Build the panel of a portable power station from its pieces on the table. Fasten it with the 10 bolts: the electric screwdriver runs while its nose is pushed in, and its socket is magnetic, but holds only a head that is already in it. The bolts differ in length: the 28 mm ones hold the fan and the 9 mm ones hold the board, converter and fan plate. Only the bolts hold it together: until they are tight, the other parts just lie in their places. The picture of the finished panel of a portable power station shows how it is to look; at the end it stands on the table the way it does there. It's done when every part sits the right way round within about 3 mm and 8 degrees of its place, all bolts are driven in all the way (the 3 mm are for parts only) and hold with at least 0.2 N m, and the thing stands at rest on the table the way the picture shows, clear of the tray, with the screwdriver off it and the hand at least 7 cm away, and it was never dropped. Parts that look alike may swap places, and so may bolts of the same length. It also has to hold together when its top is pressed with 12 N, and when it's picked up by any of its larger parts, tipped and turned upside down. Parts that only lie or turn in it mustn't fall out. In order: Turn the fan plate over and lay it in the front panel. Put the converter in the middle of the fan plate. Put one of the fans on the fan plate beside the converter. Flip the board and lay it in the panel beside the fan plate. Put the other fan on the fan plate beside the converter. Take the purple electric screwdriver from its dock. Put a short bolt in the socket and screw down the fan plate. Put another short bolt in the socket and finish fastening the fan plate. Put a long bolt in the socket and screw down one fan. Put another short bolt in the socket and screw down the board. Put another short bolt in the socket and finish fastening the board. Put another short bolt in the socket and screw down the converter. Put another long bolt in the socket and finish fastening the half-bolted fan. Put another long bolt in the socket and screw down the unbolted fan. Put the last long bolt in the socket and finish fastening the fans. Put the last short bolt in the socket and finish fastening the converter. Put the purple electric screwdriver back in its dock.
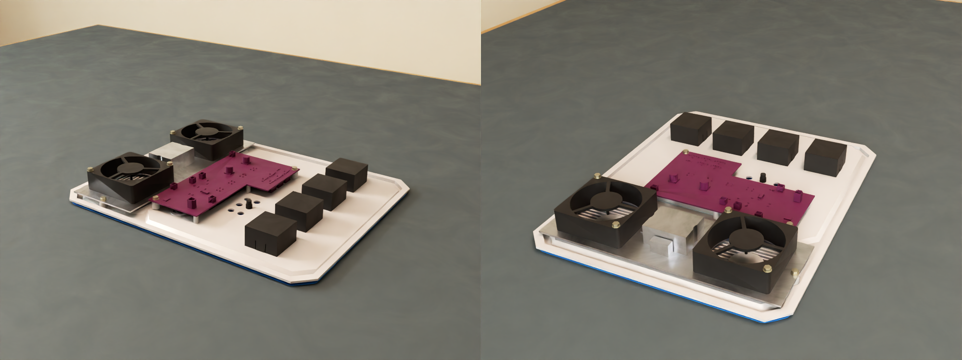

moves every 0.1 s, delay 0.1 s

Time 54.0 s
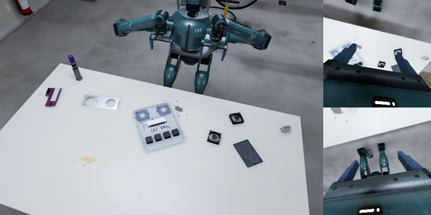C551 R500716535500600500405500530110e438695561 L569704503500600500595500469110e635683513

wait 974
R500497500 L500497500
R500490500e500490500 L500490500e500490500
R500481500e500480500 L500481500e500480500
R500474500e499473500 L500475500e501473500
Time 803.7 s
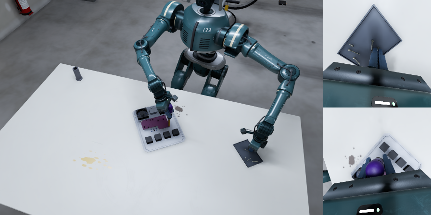C551 R513749438539591488470500405032e472698517 L623783399500600500562500579002e658694459

hold
hold
hold
hold
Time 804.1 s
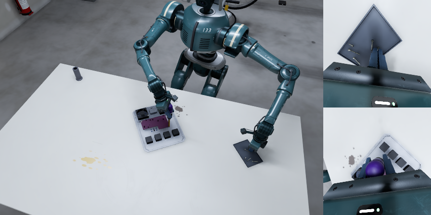C551 R513749438539591488470500405032e472698517 L623783399500600500562500579002e658694459

hold
R500502503
hold
R500502503
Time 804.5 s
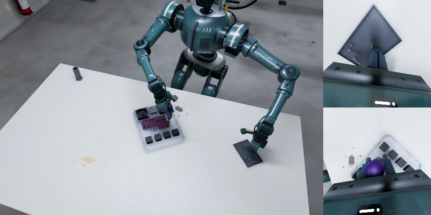C551 R513749438539591488470500405032e472698517 L623783399500600500562500579002e658694459

hold
hold
hold
hold
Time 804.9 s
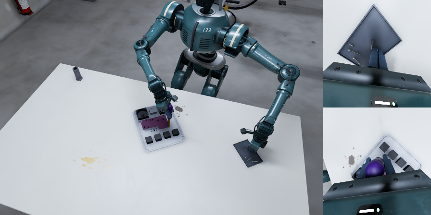C551 R513750438539591488470500405032e472698517 L623783399500600500562500579002e658694459

hold
hold
hold
hold
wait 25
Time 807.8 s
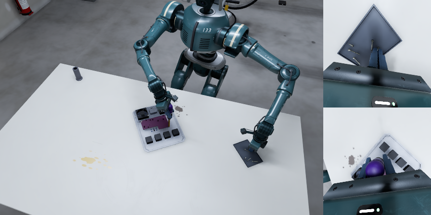C551 R513750438539591487470500405032e472698517 L623783399500600500562500579002e658694459

hold
hold
hold
hold
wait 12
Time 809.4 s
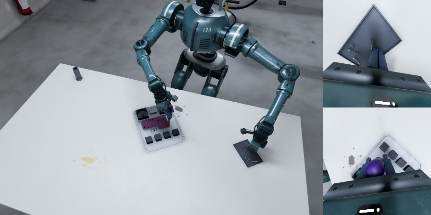C551 R513750438539591487470500405032e472698517 L623783399500600500562500579002e658694459

hold
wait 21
R500501503 L501495504
R500498503 L501491504
R500491503 L496484506500500501500
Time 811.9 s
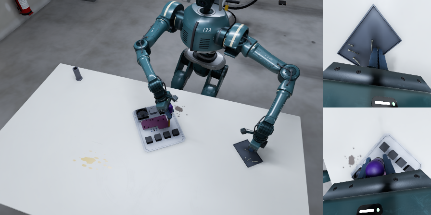C551 R513750438539591487470500405032e472698517 L624783400500600500562500579002e658694459

R499482503 L488475507501499503500
R500474504499498499500 L476473514504498505500
R502466505499496498500 L465475521506496508500
R505470506498492496500 L457476525508495510500
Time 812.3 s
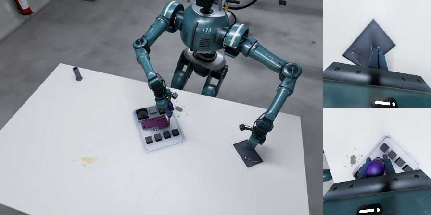C551 R513744438540591488471500404032e471696517 L617777403495600504560499580002e659692460

R508477507496488493500 L454477528509495511500
R510483508495486492500 L451478528509495511500
R510485509494485491500 L451479528510495511500
R510485509493485491500 L451478527510495511500
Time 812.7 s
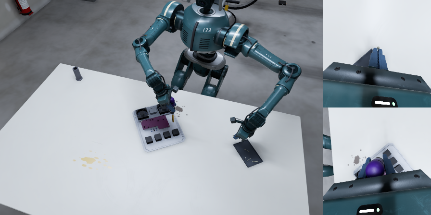C551 R517737440550586491488497401032e471695518 L598770414480597516554498584002e658692459

R510485509493485491500 L453478527510495511500
R511485509493485491500 L452478527510495510500
R511485509493485490500 L451478527510495510500
R510485509492486490500 L452478527510495510500e489498491
